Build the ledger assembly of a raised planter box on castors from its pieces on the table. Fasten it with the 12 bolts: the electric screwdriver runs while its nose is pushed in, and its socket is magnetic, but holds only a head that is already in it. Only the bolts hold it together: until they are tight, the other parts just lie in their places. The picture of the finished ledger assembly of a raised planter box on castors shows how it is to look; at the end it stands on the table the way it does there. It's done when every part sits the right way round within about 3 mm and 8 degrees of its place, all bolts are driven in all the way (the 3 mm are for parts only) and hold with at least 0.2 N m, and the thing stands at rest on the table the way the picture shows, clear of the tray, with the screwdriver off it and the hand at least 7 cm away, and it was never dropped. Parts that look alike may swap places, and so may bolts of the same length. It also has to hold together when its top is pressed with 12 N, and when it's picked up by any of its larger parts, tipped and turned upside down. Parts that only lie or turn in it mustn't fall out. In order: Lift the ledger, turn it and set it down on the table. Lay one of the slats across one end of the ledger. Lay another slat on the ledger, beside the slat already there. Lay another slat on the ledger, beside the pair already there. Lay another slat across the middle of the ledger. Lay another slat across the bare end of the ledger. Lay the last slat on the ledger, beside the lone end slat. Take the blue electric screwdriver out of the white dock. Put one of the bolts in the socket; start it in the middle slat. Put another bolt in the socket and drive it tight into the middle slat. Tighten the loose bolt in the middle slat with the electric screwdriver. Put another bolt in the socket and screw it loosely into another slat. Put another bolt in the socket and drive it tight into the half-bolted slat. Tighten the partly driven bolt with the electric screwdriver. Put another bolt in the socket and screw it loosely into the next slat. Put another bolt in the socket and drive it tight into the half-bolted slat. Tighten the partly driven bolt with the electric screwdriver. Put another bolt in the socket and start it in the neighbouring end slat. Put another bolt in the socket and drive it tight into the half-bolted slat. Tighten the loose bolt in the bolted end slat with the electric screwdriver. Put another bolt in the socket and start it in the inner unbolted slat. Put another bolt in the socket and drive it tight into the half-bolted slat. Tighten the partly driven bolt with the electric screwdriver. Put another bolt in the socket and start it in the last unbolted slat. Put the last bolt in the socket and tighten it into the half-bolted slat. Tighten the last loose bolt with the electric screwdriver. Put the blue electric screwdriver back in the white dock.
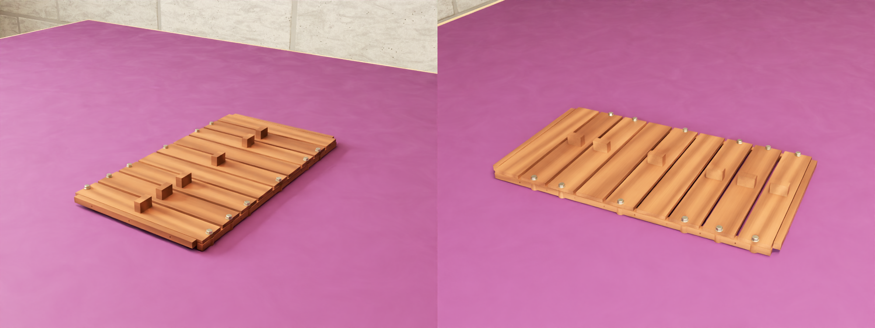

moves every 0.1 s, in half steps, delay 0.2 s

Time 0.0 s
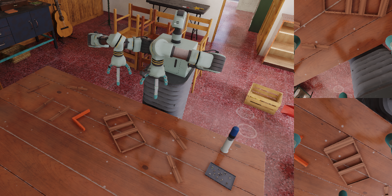C540 R471679516501600501589500454142t500418647i571541647m429541647e428643565 L525664471500600500411500546142t500582647i571459647m429459647e594615463

R502498502 L502498502
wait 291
Rt500502500i498499500m502499500 L504498501
R505504495500502500500t500511500i491495500m509495500 L512504498
R506512487500504500500t500512500i490494500m510494500 L521512494
R510528472500510500500t500510499i491495499m509495499 L538526488
R512542460500516502500t500507499i491495499m509495499 L556540481
R515560443500522502500t500505500i490495500m510495500 L575554474
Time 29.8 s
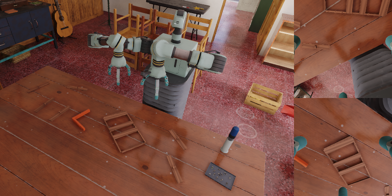C540 R471680515501600501588500453125t500429647i561535647m439535647e428644564 L527666470500600500411500546142t500582647i571459647m429459647e596615462

R517572432500524500500t500505500i489494500m511494500 L586564470
R518580426498526500500t500506500i489494500m511494500 L596568468
R518582424498528500500t500508500i490494500m510494500 L598570466
R518582424498528500500t500508500i490494500m510494500 L598570468
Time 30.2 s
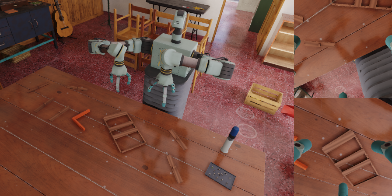C540 R473691505501600501581500442102t500437646i549529647m451529647e430650557 L539675465500600500411500546142t500582647i571459647m429459647e607621458

R516580424498528500500t500509500i490494500m510494500 L598572468
R516580424498528500500t500509500i490494500m510494500 L598572468
R516582424498528502500t500509500i496497500m504497500 L596572466
R516582426498528500500t500512500i496497500m504497500 L596570466
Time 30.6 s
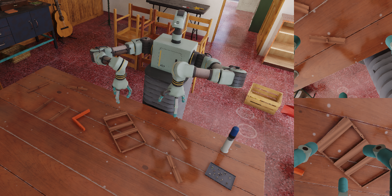C540 R476705491501600501571500429076t500448646i537522647m463522647e435660547 L556688459500600500411500546142t500582647i571459647m429459647e624630456

R517582428500528500500t500512500i496498500m504498500 L596570466
R513580433498526500500t500501500 L598570468
R514578439498524500500t500507498i486492496m514492496 L596572468
R510572452498518502500t500516495i478487491m522487491 L590566469
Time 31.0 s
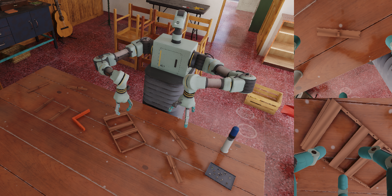C540 R479720478501600501558500418058t500461647i532518647m469518647e441670538 L572701453500600500411500546142t500582647i571459647m429459647e641639458

R506562465498514500500t500519495i478487490m522487490 L579560473
R503548479t500498502i511506503m489506503 L560544480
R499534492t500490504 L542532487
R500518500 L523516494
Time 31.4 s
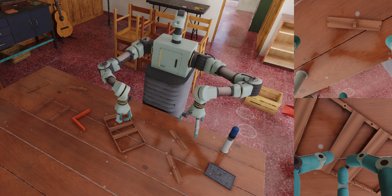C540 R481733469500600501548501412016t500476642i511506639m489506639e448678532 L588713447500600500411500546142t500582647i571459647m429459647e655646463

Ri507504502m493504502
hold
hold
hold
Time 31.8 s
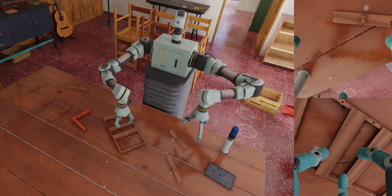C540 R481736468500600500548500412054t500465646i530517646m470517646e450681531 L592716446500600500411500546142t500582647i571459647m429459647e659649465

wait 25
R498500502
R497506505
R495518507
R495530509500502500500
R495538509
R495540509
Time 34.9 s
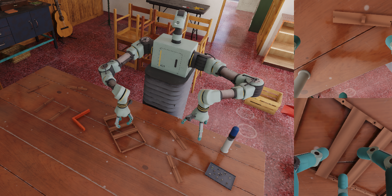C540 R480738469500600500548500412054t500465646i530517646m470517646e450682532 L592716446500600500411500546142t500582647i571459647m429459647e659649465

R495536507500500500500
R497526505
R498516502
hold
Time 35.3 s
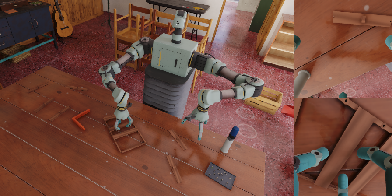C540 R480744470500600501547500412054t500465646i530517646m470517646e450686533 L592716446500600500411500546142t500582647i571459647m429459647e659649465

hold
hold
Rt500505500i496498500m504498500
hold
Rt500505500i496498500m504498500
